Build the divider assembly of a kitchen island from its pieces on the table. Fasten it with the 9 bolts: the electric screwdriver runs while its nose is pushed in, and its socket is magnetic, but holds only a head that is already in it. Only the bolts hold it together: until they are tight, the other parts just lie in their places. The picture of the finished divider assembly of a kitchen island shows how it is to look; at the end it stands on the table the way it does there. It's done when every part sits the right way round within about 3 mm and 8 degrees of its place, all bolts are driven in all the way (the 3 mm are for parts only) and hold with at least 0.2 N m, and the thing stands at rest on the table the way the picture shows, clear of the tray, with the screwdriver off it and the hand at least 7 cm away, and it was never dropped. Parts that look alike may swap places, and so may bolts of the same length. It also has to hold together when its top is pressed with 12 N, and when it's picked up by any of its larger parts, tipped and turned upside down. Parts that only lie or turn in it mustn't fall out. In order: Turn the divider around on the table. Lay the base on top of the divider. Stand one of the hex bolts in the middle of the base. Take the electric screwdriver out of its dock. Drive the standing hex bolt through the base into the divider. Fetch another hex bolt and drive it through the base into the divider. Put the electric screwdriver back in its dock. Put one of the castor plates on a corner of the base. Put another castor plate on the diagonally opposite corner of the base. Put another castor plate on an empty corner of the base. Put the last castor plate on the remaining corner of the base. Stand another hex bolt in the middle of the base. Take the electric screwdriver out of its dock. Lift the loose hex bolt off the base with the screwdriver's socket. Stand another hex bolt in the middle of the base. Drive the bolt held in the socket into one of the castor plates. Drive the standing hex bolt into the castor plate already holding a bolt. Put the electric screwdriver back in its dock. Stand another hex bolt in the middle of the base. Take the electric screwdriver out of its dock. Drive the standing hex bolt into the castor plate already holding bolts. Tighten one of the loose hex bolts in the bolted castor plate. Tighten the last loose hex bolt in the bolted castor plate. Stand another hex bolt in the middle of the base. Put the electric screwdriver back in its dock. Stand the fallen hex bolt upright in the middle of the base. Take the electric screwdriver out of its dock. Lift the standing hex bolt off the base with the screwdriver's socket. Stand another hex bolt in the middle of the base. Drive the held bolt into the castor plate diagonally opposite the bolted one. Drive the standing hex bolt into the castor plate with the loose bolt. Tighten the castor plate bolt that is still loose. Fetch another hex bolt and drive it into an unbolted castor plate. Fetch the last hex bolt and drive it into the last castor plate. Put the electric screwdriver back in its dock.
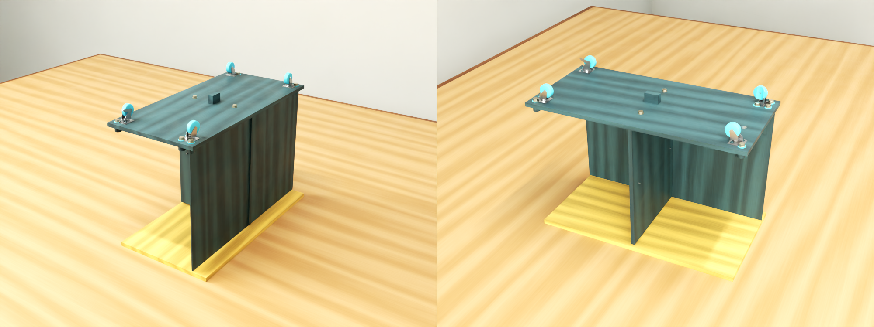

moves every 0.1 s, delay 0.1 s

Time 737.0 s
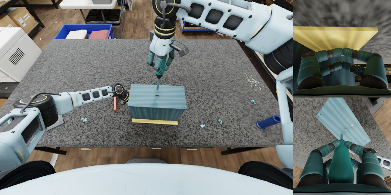C558 R511581338504600497430501429008t521489629i519513629m481506628r481492628e579537302 L497665336568574497505500600000t519507608i519495607m481494608r481506608e413584289 E500558

R501501499
R500501498
hold
hold
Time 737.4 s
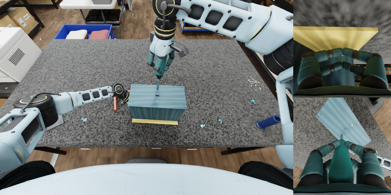C558 R511582338504600497430501429008t521489629i519513629m481506628r481492628e579537302 L497665336568574497505500600000t519507608i519495607m481494608r481506608e413584289 E500558

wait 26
R501499498
hold
R501500499
hold
hold
hold
hold
hold
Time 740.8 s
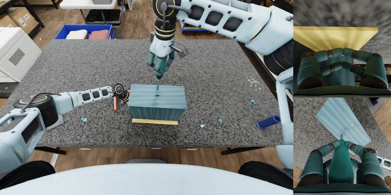C558 R511582338504600497430501429008t521489629i519513629m481506628r481492628e580537302 L497665336568574497505500600000t519507608i519495607m481494608r481506608e413584290 E500558

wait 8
L500502499
L500504499
L500506499
L500507499
L501507499t500497499
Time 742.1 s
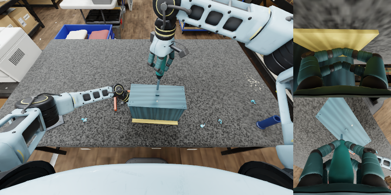C558 R511582338504600497430501429008t521489629i519513629m481506628r481492628e580537302 L497666336568574497505500600000t519507608i519495607m481494608r481506608e413585289 E500558

L500509499
L500509499
L500508499
L499506498
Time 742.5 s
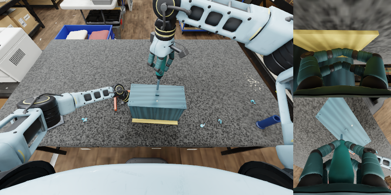C558 R511583338504600498430501429008t521489629i519513629m481506628r481492628e580537303 L498667337567574497505499600000t519506606i519494606m481494608r481506608e414585290 E500558

hold
L499505498
hold
hold
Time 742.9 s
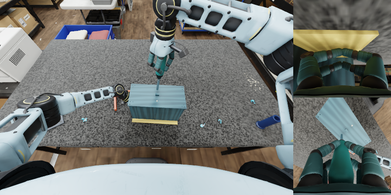C558 R511582338504600497430501429008t521489629i519513629m481506628r481492628e579537303 L498667337567574497505499600000t518505606i519494606m481494608r481506608e414585290 E500558

hold
Rm500473480
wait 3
R500502499
R500504499
R500505499
R500505500
hold
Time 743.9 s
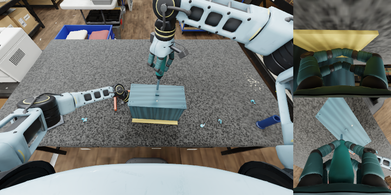C558 R511583338504600498430501429008t521489628i519513629m481506628r481492628e580538303 L498667337567574497505499600000t519505606i519494606m481494608r481506608e414585290 E500558

hold
hold
hold
hold
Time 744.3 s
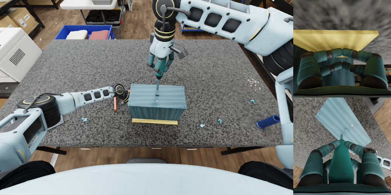C558 R511583338504600498430501429008t521489628i519513629m481506628r481492628e579538303 L498667337567574497505499600000t519505606i519494606m481494608r481506608e414585291 E500558

hold
hold
hold
hold
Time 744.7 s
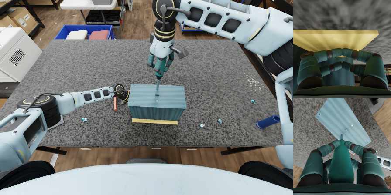C558 R511583338504600497430501429008t521489628i519513629m481506628r481492628e579538303 L498667337567574497505499600000t519505606i519494606m481494608r481506608e414585291 E500558

R500501499
R500500499
R500499499
hold
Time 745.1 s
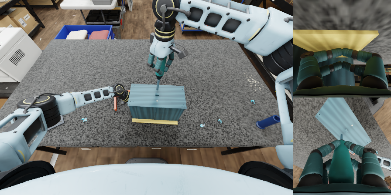C558 R511583338504600497430501429008t521489628i519513629m481506628r481492628e579538303 L498667337567574497505499600000t519505606i519494606m481494608r481506608e414585290 E500558

hold
hold
hold
hold
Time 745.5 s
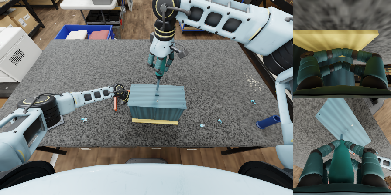C558 R511583338504600498430501429008t521489628i519513629m481506628r481492628e579538303 L498667337567574497505499600000t519505606i519494606m481494608r481506608e414585290 E500558

hold
hold
hold
hold
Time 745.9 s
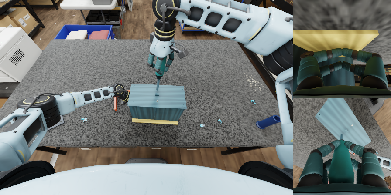C558 R511583338504600498430501429008t521489629i519513629m481506628r481492628e579537303 L498667337567574497505499600000t519505606i519494606m481494608r481506608e414585290 E500558

hold
hold
hold
hold
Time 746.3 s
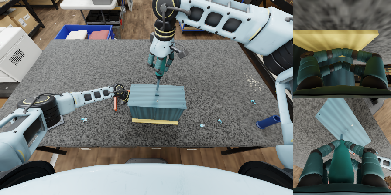C558 R511583338504600498430501429008t521489629i519513629m481506628r481492628e579537303 L498667337567574497505499600000t519505606i519494606m481494608r481506608e414585290 E500558

R500502500
hold
R500503500
hold
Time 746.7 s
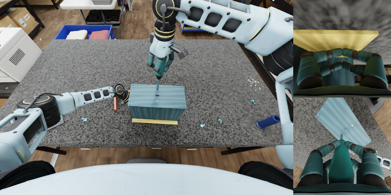C558 R511583338504600498430501429008t521489628i519513629m481506628r481492628e579538303 L498667337567574497505499600000t519505606i519494606m481494608r481506608e414585290 E500558

hold
hold
R500503500499501500500
hold
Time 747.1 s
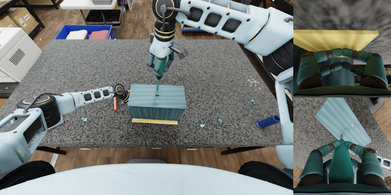C558 R511583338504600497430501429008t521489628i519513629m481506628r481492628e579538303 L498667337567574497505499600000t519505606i519494606m481494608r481506608e414585290 E500558

hold
hold
R500503500
hold
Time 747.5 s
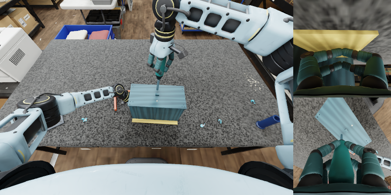C558 R511584338504600497429501429008t521489628i519513629m481506628r481492628e579538303 L498667337567574497505499600000t519505606i519494606m481494608r481506608e414585290 E500558

hold
hold
R500503500
R501503500499501500500
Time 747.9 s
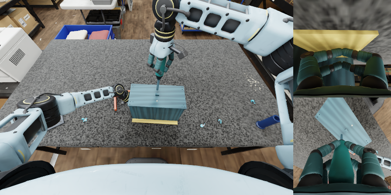C558 R511584338504600497429501429008t521489628i519513629m481506628r481492628e579538303 L498667337567574497505499600000t519505606i519494606m481494608r481506608e414585290 E500558

hold
hold
hold
hold
